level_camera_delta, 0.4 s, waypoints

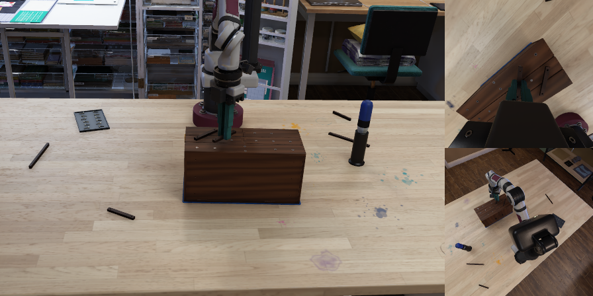R 33 625 1228, 0 100 0, -73 0 69, 8. Camera 808, 2 48 88, 100 -4 0

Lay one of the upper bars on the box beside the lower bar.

R500503499500500500492
